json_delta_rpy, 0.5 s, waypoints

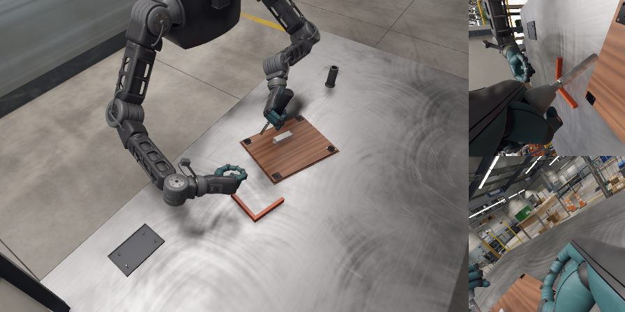R 496 -320 131, -24 92 -31, 97 25 2, 0, tips 18 39 106, 20 51 108, 7 45 62, -10 43 56. L 512 -97 167, 86 -3 -51, 12 98 13, 0, tips 37 -65 103, 19 -35 72, 5 -34 71, -9 -30 68. Base. Camera 936 -801 962, -45 47 -76, 72 69 0

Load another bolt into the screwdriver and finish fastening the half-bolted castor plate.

{"right": {"position": {"x": 26.3, "y": 113.7, "z": 15.4}, "rotation": {"roll": 15.8, "pitch": 3.9, "yaw": 2.6}, "thumb": {"thumb_x": 0.7, "thumb_y": 4.7, "thumb_z": -2.3}, "index": {"index_x": 0.1, "index_y": -4.0, "index_z": -2.3}, "middle": {"middle_x": 0.0, "middle_y": -0.8, "middle_z": 0.7}, "ring": {"ring_x": 0.0, "ring_y": -0.2, "ring_z": 0.0}}, "left": {"position": {"x": 41.5, "y": 20.5, "z": 77.0}, "rotation": {"roll": 5.2, "pitch": -8.4, "yaw": 8.2}, "thumb": {"thumb_x": -4.0, "thumb_y": -7.0, "thumb_z": -5.0}, "index": {"index_x": 2.3, "index_y": -8.4, "index_z": -16.0}, "middle": {"middle_x": 0.7, "middle_y": -9.8, "middle_z": -18.6}, "ring": {"ring_x": -0.8, "ring_y": -12.0, "ring_z": -20.0}}}
